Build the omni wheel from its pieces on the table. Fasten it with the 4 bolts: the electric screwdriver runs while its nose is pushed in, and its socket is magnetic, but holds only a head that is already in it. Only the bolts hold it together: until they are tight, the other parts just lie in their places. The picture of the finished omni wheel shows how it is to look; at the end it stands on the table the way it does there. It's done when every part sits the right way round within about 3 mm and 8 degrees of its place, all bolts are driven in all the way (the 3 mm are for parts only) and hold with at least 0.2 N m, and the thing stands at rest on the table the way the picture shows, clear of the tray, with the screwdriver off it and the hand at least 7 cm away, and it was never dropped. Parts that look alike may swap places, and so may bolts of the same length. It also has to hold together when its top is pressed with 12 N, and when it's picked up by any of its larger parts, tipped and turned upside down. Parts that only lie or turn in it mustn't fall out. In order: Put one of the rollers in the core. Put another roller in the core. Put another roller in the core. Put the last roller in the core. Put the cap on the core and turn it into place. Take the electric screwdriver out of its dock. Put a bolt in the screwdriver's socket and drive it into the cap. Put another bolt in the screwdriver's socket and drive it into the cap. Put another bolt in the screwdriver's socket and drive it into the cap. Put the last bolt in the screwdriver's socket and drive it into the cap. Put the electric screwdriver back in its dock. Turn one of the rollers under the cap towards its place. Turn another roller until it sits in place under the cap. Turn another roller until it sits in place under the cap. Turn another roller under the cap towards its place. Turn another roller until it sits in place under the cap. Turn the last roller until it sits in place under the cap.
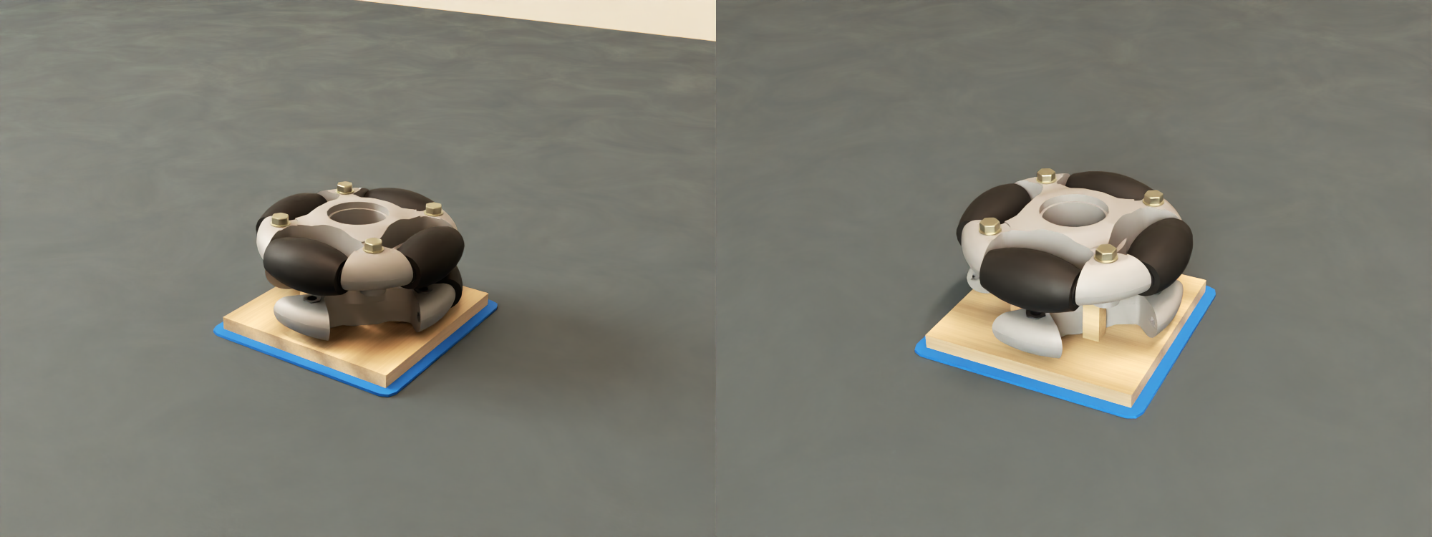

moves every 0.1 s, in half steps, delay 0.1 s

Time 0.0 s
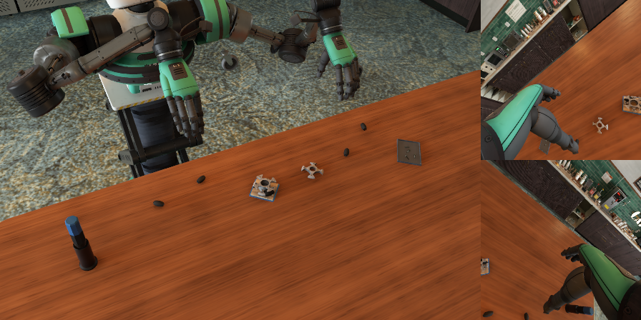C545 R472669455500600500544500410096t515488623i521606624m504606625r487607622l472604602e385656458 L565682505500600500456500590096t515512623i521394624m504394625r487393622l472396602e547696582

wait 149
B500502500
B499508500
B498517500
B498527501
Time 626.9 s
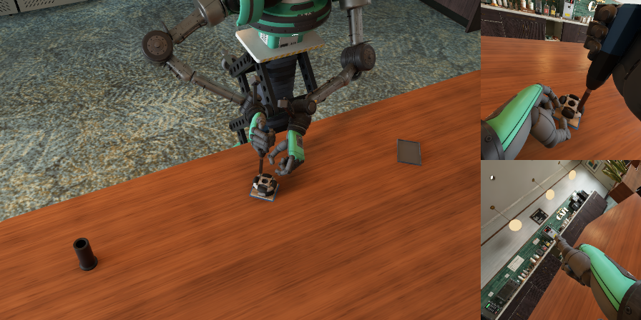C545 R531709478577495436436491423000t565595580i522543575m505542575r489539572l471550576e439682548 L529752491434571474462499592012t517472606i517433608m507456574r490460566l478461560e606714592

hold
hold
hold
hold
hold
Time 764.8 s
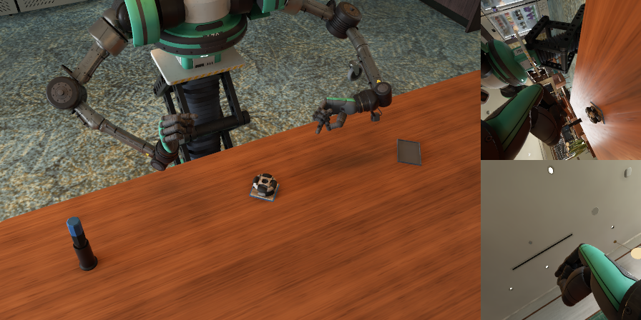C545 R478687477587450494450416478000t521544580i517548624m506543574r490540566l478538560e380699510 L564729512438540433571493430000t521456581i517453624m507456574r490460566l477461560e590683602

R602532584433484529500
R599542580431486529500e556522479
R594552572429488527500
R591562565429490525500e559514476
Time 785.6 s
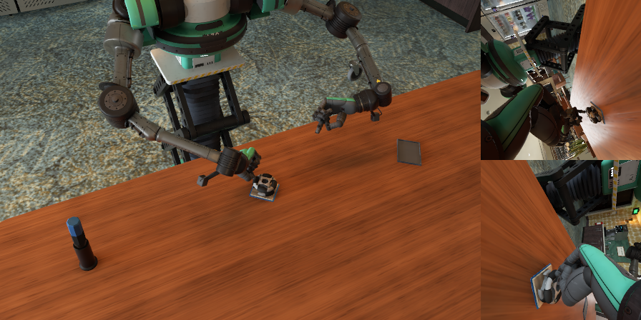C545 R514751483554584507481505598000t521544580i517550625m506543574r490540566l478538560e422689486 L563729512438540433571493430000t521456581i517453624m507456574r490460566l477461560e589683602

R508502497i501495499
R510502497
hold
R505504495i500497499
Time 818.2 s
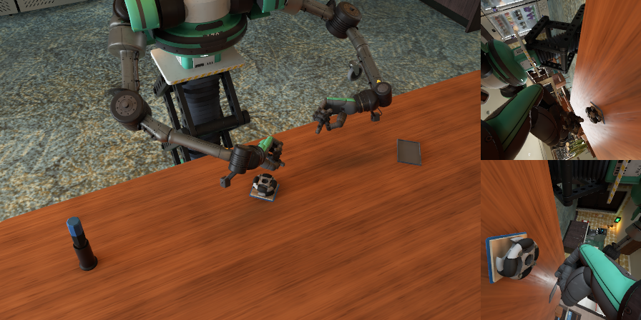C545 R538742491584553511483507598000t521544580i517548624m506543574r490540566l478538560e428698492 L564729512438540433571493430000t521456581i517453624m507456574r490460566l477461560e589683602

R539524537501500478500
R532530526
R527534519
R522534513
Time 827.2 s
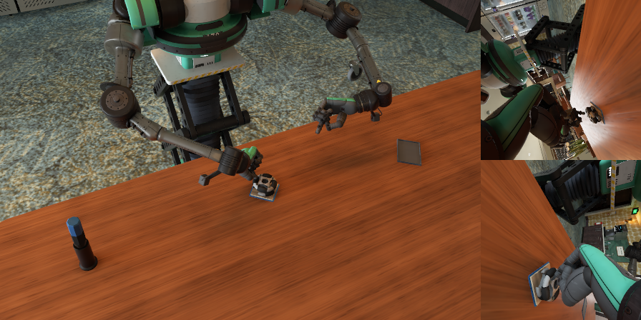C545 R515750482554584507481504598000t521544580i517547624m506543574r490540566l478538560e422689485 L564729512438540433571493430000t521456581i517453624m507456574r490460566l477461560e589683602

R502482500i500499500
R504470501i500498499
R519466510501500490500i500499500
R543474523502500471500i500501500
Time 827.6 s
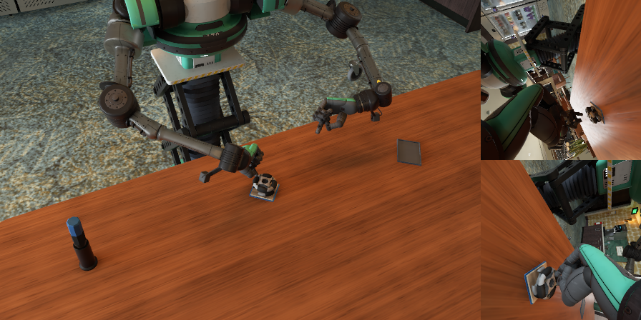C545 R516745483555583507481504598000t521544580i517546624m506543574r490540566l478538560e422687485 L564729512438540433571493430000t521456581i517453624m507456574r490460566l477461560e589683602

R563486534505500459500i500501500
R574494541506500453500
R576500542508500451500
R574504543506500451500
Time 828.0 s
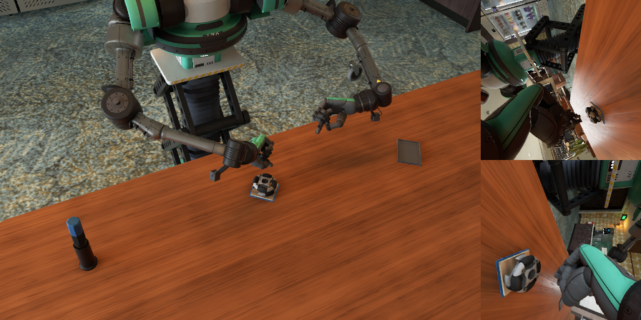C545 R530742490577564510482506598000t521544580i518545624m506543574r490540566l478538560e424695489 L564729512438540433571493430000t521456581i517453624m507456574r490460566l477461560e589683602

R565510538505500459500i500502501
R554520529502500471500
R541528521502500484500
R530534514i499502501
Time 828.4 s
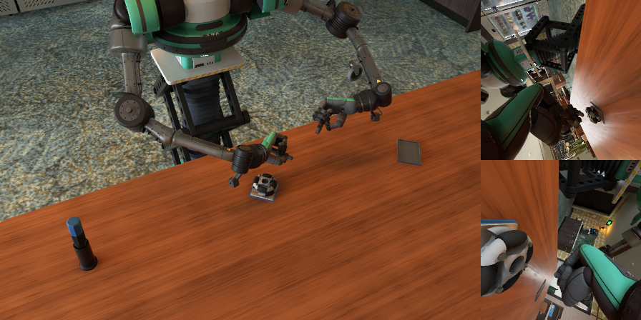C545 R544744497590542512483507598000t521544580i518547624m506543574r490540566l478538560e431703496 L564729512438540433571493430000t521456581i517453624m507456574r490460566l477461560e589683602

R522536511
R517534510
R513522506
R506508503
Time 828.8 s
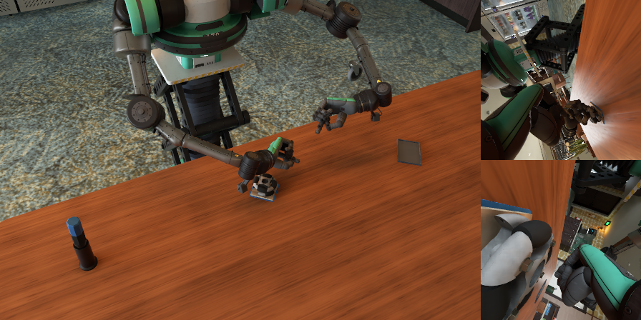C545 R548751500591540512484507598000t521544580i517547624m506543574r490540566l478538560e437704499 L564729512438540433571493430000t521456581i517453624m507456574r490460566l477461560e589683602

hold
R500500500
hold
hold
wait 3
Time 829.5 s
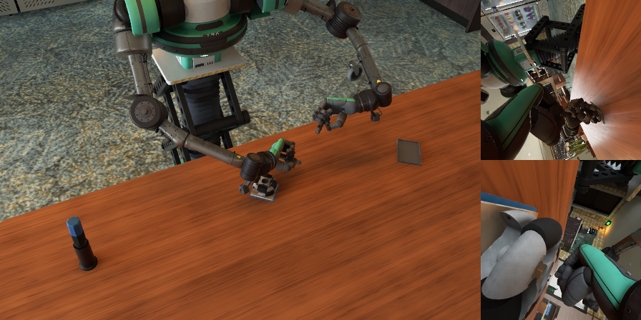C545 R549752500591540512484507598000t521544580i517547624m506543574r490540566l478538560e437704499 L564729512438540433571493430000t521456581i517453624m507456574r490460566l477461560e589683602

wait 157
R498498500
R494484497
R485466494
R472444486
R455432480
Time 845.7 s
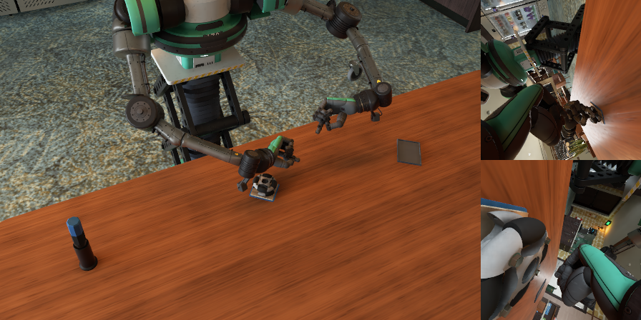C545 R546745498591540512484507598000t521544580i517547624m506543574r490540566l478538560e432703496 L564729512438540433571493430000t521456581i517453624m507456574r490460566l477461560e589683602

R436440474
R424460472500500500500
R417476468
R415482465
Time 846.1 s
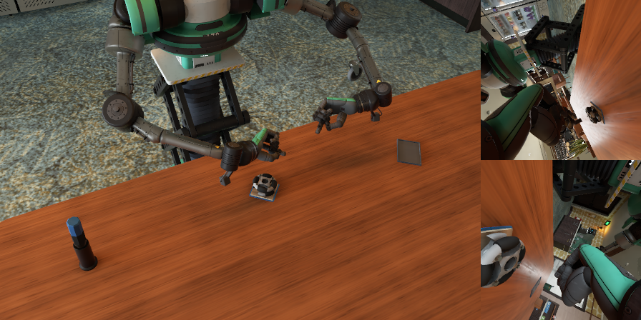C545 R531735492591541511485508599000t521544580i517547624m506543574r490540566l478538560e417699492 L564729512438540433571493430000t521456581i517453624m507456574r490460566l477461560e589683602

R412488463
R412490463
R410490463
R411490465
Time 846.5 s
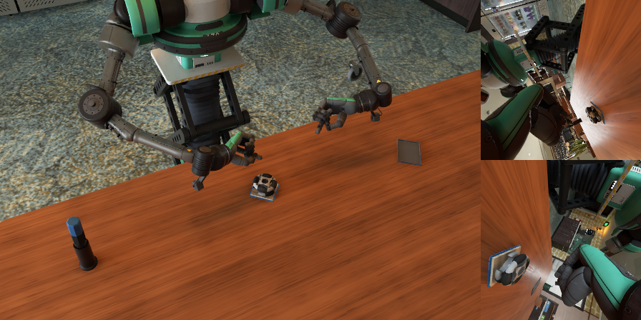C545 R512733484591541511484508598000t521544580i517547624m506543574r490540566l478538560e402696493 L564729512438540433571493430000t521456581i517453624m507456574r490460566l477461560e589683602

R410490463
R410492463
R410490461
R412488461
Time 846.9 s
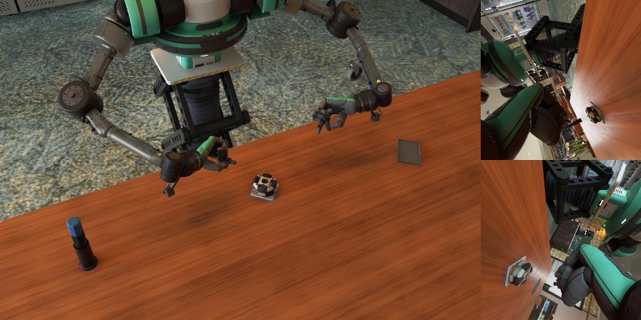C545 R492731476591540511484507598000t521544580i517547624m506543574r490540566l478538560e390691495 L564729512438540433571493430000t521456581i517453624m507456574r490460566l477461560e589683602

R412490463
R415492467
R430494473
R451496480
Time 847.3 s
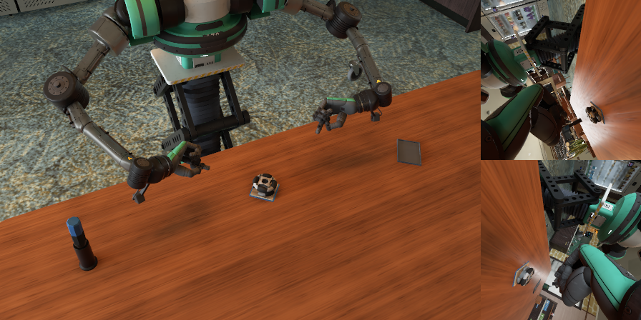C545 R475729469591540511484508598000t521544580i517547624m506543574r490540566l478538560e382686497 L564729512438540433571493430000t521456581i517453624m507456574r490460566l477461560e589683602

R474498489
R491498495
hold
hold
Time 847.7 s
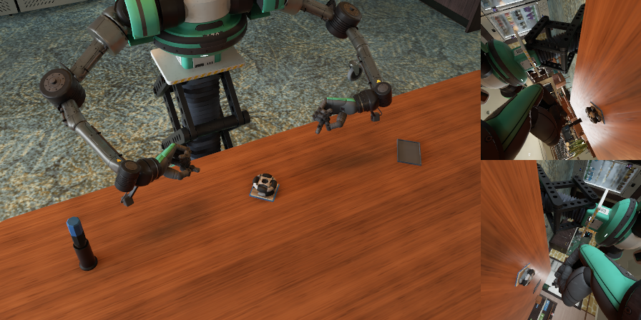C545 R472729468591540512484507598000t521544580i517547624m506543574r490540566l478538560e381685498 L564729512438540433571493430000t521456581i517453624m507456574r490460566l477461560e589683602

hold
hold
hold
hold
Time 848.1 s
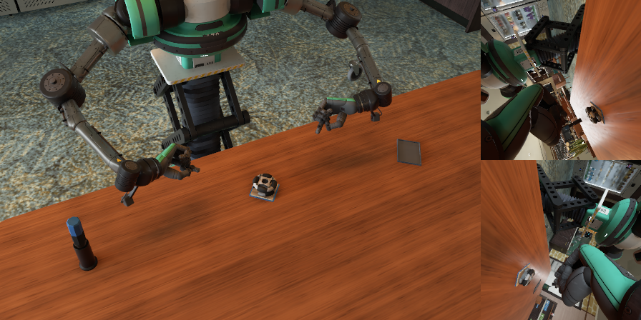C545 R472729468591540512484507598000t521544580i517547624m506543574r490540566l478538560e381685498 L564729512438540433571493430000t521456581i517453624m507456574r490460566l477461560e589683602

hold
hold
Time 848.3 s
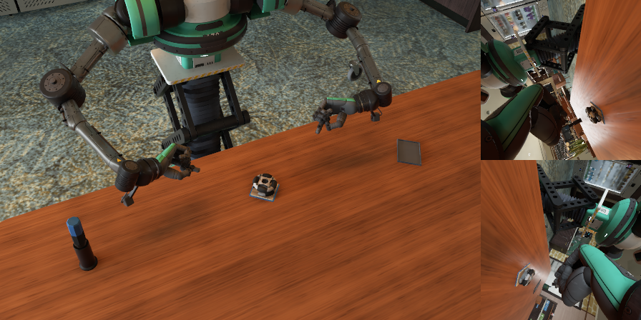C545 R472729468591540512484507598000t521544580i517547624m506543574r490540566l478538560e381685498 L564729512438540433571493430000t521456581i517453624m507456574r490460566l477461560e589683602

R500500500
done
